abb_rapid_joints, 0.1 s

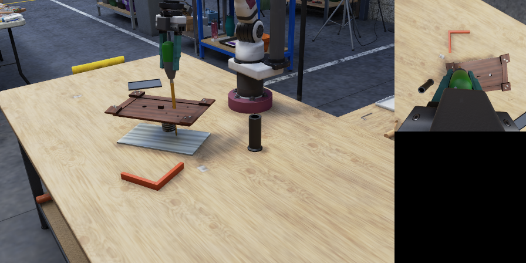R joints -20 16 88 -20 75 -22, 414 153 290, 18 8 -98, 35 -94 -1, 37. Camera 957 1205 667, -45 -77 -45, -84 53 -6
MoveAbsJ [-19.8,16.4,88.1,-20.3,75.2,-22.1], vmax, fine, tool0;
g_MoveTo 37.4;

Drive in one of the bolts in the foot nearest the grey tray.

MoveAbsJ [-14.2,19.0,84.2,-21.4,76.8,-22.5], vmax, fine, tool0;
g_MoveTo 27.4;
